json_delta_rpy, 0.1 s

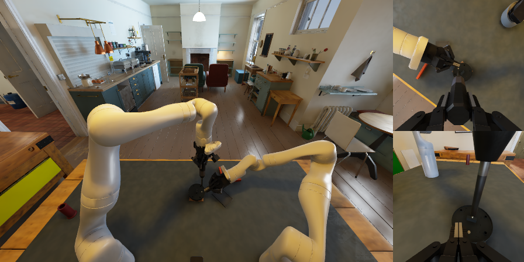R 379 -69 92, -23 83 -51, 96 26 0, 0. L 395 -30 311, 0 0 -100, -66 75 0, 32. Camera -72 0 843, 82 0 -58, 0 -100 0

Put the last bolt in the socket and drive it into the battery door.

{"right": {"position": {"x": 0.1, "y": 1.0, "z": -0.2}}, "left": {"position": {"x": 0.7, "y": 14.8, "z": -5.5}, "grip": 0.25}}
